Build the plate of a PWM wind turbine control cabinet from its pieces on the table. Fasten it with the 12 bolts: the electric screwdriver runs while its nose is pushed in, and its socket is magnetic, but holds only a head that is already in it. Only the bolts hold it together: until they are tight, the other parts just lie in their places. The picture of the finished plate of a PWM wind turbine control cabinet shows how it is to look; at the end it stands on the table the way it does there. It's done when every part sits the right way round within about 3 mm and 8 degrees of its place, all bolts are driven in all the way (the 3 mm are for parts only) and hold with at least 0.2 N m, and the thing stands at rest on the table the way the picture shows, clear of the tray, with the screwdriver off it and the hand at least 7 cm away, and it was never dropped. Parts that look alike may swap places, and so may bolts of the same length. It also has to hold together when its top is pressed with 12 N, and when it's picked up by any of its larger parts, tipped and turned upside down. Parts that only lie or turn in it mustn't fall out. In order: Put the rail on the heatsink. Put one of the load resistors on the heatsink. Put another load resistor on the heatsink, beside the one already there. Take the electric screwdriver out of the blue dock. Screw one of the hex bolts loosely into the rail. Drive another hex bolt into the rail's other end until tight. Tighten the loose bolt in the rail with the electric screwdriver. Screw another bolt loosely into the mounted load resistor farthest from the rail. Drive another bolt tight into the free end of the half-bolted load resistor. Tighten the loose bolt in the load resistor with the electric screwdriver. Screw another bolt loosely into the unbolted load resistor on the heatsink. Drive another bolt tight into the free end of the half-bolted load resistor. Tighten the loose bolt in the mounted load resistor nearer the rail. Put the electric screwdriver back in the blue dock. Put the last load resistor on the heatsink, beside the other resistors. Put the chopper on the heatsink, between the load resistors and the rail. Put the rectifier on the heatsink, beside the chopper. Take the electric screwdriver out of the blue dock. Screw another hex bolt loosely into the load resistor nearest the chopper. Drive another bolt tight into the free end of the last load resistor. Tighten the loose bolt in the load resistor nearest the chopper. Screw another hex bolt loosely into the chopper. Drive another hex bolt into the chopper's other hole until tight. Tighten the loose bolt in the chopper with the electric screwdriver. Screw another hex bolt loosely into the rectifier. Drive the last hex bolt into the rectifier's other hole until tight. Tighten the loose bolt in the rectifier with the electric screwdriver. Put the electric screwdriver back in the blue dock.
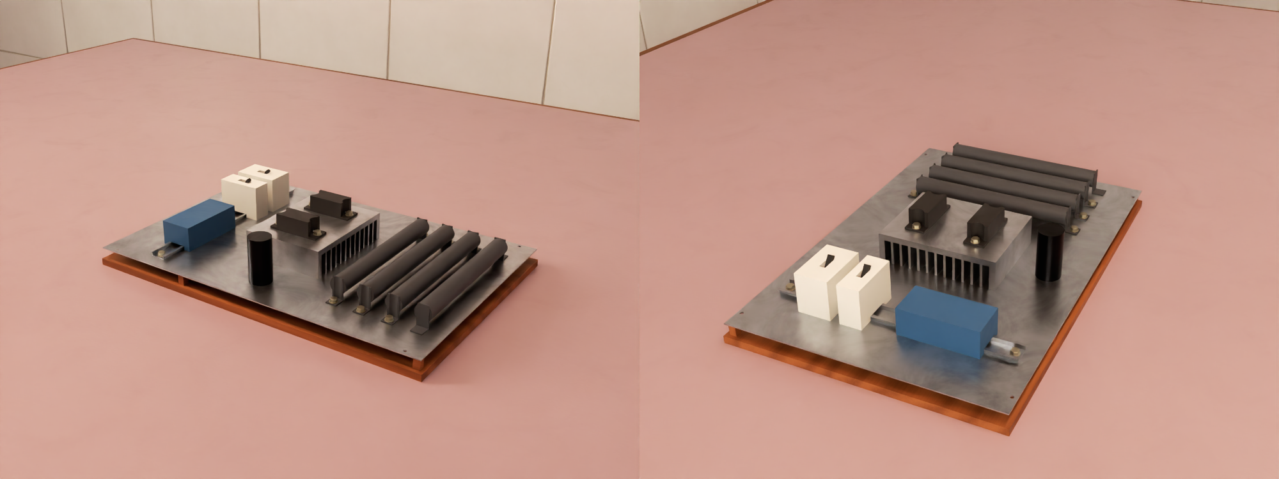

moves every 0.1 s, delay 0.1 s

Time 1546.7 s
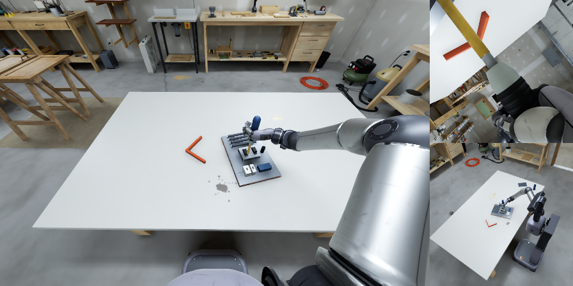C550 R539615368464507593408516463000t514555598i517560605m504532602r490544601e577549288 E500550

R499470498
R500456498
R499451498
R499454499
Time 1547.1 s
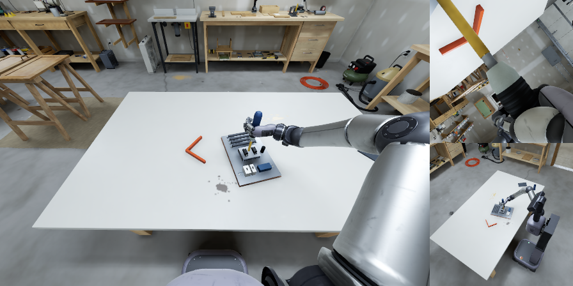C550 R539607368464507593408516463000t514555598i517560605m504532602r490544601e577544285 E500550

R498465499
R499478499
hold
hold
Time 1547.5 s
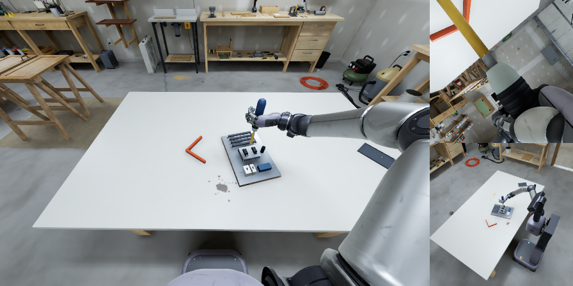C550 R539595368464507593408516463000t514555598i517560605m504532602r490544601e576537281 E500550

R499497499
hold
hold
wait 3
Ri500493498 B500498500
